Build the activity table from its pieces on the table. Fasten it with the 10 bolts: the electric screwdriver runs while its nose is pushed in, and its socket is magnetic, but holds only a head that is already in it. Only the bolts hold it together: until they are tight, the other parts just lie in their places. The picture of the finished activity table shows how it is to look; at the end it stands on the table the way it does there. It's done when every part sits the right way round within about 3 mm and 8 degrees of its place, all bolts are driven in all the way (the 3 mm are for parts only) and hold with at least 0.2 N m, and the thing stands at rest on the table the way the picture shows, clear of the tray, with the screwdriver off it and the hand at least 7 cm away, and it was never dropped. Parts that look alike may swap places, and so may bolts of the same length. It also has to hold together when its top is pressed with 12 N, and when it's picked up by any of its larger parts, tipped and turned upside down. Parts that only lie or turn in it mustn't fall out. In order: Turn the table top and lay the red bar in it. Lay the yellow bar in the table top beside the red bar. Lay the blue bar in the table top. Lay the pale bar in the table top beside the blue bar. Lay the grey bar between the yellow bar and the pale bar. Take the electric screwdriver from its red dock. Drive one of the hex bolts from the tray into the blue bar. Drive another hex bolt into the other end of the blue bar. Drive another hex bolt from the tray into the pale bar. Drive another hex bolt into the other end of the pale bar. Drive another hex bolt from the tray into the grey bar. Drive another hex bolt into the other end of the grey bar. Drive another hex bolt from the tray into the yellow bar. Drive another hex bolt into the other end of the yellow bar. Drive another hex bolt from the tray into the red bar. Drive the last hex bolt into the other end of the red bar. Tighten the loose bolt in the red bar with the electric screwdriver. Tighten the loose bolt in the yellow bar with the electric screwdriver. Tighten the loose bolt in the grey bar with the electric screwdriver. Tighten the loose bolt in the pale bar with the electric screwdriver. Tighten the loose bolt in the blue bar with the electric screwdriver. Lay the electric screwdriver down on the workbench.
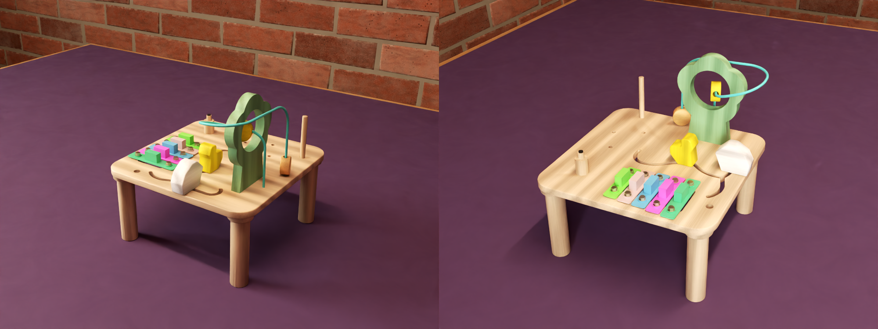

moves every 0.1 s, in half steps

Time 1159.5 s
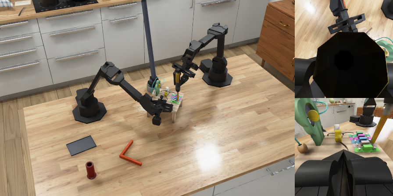C539 R523802617534539586593500463000 L539772615466589470436502577027

hold
hold
hold
hold
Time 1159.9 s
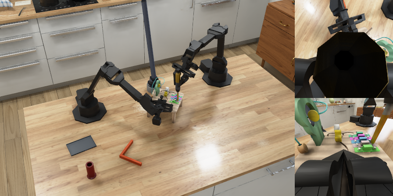C539 R523802617534539586593500463000 L539772615466589470436502577027

hold
hold
hold
hold
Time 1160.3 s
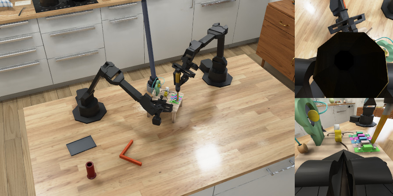C539 R523802617534539586593500463000 L539772615466589470436502577027

hold
hold
hold
hold
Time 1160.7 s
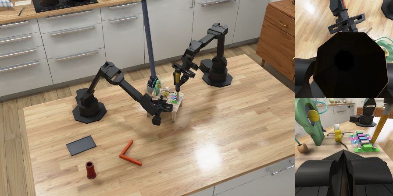C539 R523802617534539586593500463000 L539772615466589470436502577027

hold
hold
hold
hold
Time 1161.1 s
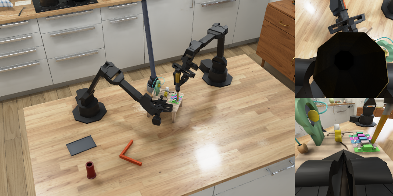C539 R523802617534539586593500463000 L539772615466589470436502577027

hold
hold
hold
hold
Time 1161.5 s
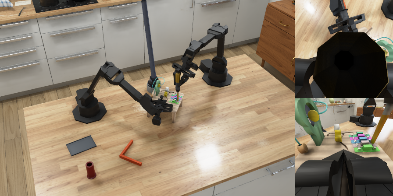C539 R523802617534539586593500463000 L539772615466589470436502577027

hold
hold
hold
L504478501
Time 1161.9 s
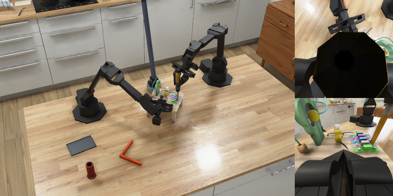C539 R523802617534539586593500463000 L539772615466589470436502577027

L503484504
L504492507
L504500507
L504504509
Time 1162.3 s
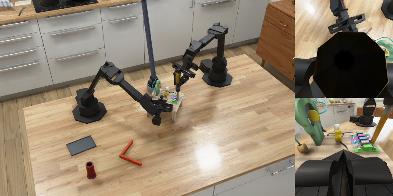C539 R523802617534539586593500463000 L540772615466589469436502577027

L504510509
L504512509
L504512509
L504514509
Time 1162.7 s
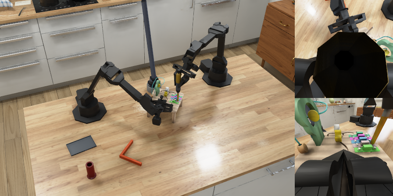C539 R523802617534539586593500463000 L540774616465588467436503576027

hold
L504514507
hold
hold
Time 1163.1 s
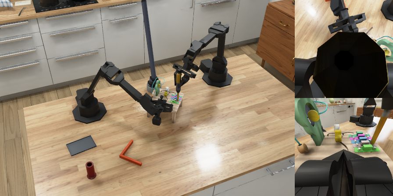C539 R523802617534539586593500463000 L540774616464587467435503576027

hold
L504514507
hold
L504514507
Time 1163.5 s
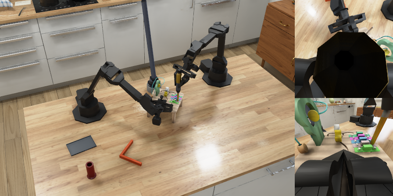C539 R523802617534539586593500463000 L540774616464587467436503576027

hold
L504514507
hold
L504514507
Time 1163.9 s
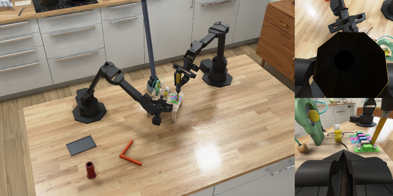C539 R523802617534539586593500463000 L540774616464587467436503576027

L504516507
hold
hold
L501516506
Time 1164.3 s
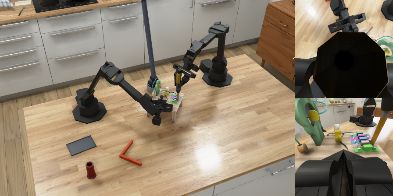C539 R523802617534539586593500463000 L540774616464587466435503576027

hold
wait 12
L498508502
L494496499
L489484494
